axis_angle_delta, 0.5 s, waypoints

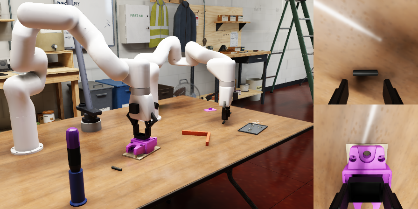R 398 21 91, 0 0 -100, 96 27 0, 51. L 391 574 51, 0 1 -100, -46 89 1, 53. Camera 1303 -649 472, -75 62 -24, 64 77 -2

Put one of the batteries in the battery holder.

right position: 0.0 0.0 -0.6; rotation: 0.56 0.82 0.13 2.0; gripper: 4.1
left position: 0.1 0.0 0.0; rotation: -0.72 -0.38 -0.58 0.3
